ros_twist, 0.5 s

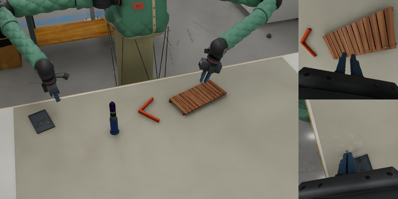R 560 -598 114, 0 13 -99, 99 10 1, 2. L 669 168 143, 0 -29 -96, 28 92 -28, 13. Base. Camera 1988 -552 1357, -70 22 -68, 29 96 1

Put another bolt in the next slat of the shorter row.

right_twist: {linear: {x: 0.052, y: 0.218, z: 0.032}, angular: {x: 0.20, y: 0.00, z: -0.06}}
right_gripper: {position: 0.000}
left_twist: {linear: {x: -0.019, y: -0.238, z: 0.038}, angular: {x: -0.42, y: -0.34, z: -0.78}}
left_gripper: {position: 0.013}
cmd_vel: {linear: {x: 0.000, y: 0.000}, angular: {z: 0.000}}
